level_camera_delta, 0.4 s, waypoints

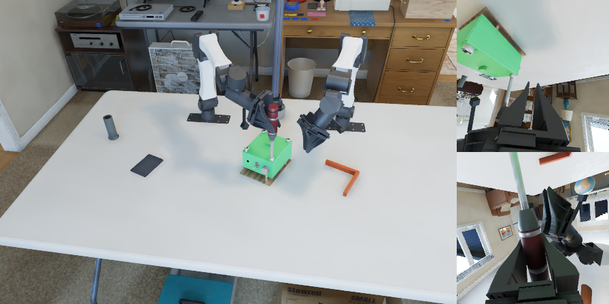R 116 729 998, 80 26 -54, 57 -2 82, 33. L 230 817 988, -61 76 -22, 33 0 -94, 14. Camera 979, -3 64 77, 100 5 0

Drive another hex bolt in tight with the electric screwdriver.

R500500500500500500490 L500500500500500500500
